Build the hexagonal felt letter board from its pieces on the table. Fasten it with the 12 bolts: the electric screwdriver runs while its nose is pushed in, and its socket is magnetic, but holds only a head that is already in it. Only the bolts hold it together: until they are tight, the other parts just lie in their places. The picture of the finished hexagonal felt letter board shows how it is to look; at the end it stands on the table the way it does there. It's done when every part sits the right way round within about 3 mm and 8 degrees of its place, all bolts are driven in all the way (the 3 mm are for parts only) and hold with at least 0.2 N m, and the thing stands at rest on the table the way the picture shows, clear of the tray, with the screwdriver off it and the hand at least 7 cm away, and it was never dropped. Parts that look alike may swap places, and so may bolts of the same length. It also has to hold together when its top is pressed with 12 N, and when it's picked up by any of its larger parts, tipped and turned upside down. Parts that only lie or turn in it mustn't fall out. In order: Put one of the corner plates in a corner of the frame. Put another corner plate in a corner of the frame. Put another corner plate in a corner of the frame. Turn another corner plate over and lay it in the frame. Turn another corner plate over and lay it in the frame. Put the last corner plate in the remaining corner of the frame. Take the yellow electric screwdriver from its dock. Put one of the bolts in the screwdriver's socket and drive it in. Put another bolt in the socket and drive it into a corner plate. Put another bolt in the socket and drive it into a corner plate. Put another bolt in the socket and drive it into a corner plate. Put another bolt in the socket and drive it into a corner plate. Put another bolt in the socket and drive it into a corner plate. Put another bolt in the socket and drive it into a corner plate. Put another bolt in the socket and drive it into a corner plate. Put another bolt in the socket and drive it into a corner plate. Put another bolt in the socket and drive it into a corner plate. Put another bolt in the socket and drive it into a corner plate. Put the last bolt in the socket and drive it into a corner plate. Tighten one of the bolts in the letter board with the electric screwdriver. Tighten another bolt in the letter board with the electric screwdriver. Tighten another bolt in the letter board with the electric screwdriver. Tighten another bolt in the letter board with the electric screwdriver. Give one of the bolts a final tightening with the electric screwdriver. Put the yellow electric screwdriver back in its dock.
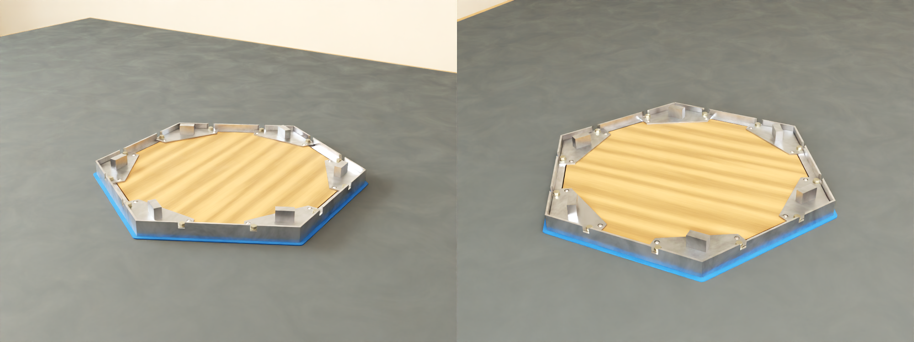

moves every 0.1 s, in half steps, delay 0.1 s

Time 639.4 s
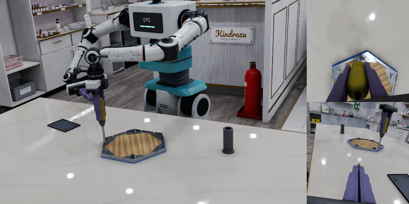C519 R404656728556523421419500442001e397584823 L427640625502600499525500597034e505575634

hold
hold
hold
L500504500
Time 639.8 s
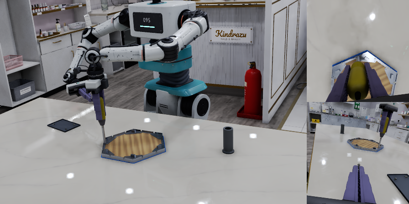C519 R404656728557523421419500442001e397584823 L427640625502600499525500597034e505575634

L500514500
L500518500
L499504501
L500494503
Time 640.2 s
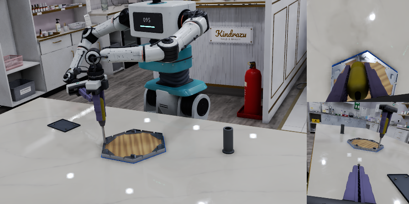C519 R404656728556523421419500442001e397584823 L427641625502600500525500597034e505575634

L500496503
hold
hold
hold
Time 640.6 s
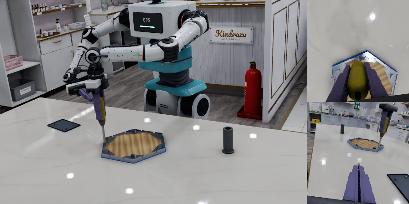C519 R404656728557523421419500442001e397584823 L427640625502600499525500597034e505575634

hold
L500506500
L500518500e500502500
hold
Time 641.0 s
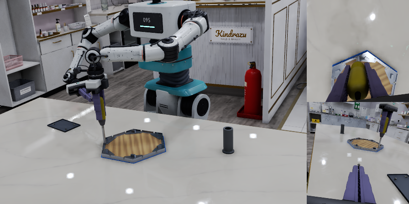C519 R404656728557523421419500442001e397584823 L427640625502600499525500597034e505575634

L500498500
L500492500
L500496500
hold
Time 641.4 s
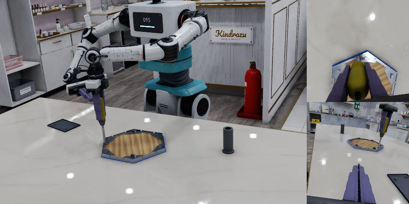C519 R404656728556523421419500442001e397584823 L427640625502600500525500597034e505574634

hold
hold
L500498500500504500500
L500500500500522500500
